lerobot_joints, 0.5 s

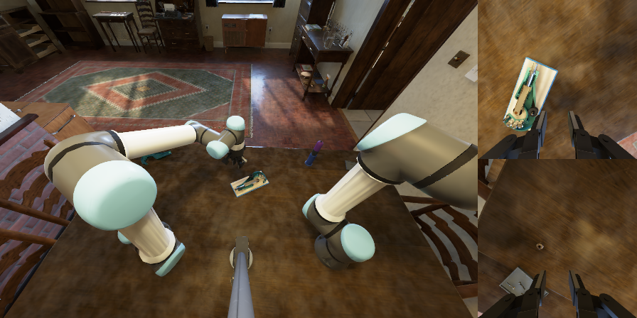R joints -54 3 123 126 90 -86, 427 -692 115, 0 1 -100, -53 85 1, 34. L joints 30 9 110 119 90 -7, 434 50 147, 0 0 -100, 60 80 0, 32. Camera -85 5 857, 61 4 -79, 6 -100 0
{"right_j1.pos": -53.9, "right_j2.pos": 2.9, "right_j3.pos": 123.4, "right_j4.pos": 126.0, "right_j5.pos": 89.6, "right_j6.pos": -85.9, "right_grip.pos": 40, "left_j1.pos": 29.7, "left_j2.pos": 9.4, "left_j3.pos": 110.3, "left_j4.pos": 119.4, "left_j5.pos": 89.6, "left_j6.pos": -7.4, "left_grip.pos": 38}

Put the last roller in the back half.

{"right_j1.pos": -57.2, "right_j2.pos": 11.4, "right_j3.pos": 122.5, "right_j4.pos": 133.9, "right_j5.pos": 89.9, "right_j6.pos": -87.4, "right_grip.pos": 40, "left_j1.pos": 29.8, "left_j2.pos": 9.4, "left_j3.pos": 110.2, "left_j4.pos": 119.3, "left_j5.pos": 89.6, "left_j6.pos": -7.4, "left_grip.pos": 38}
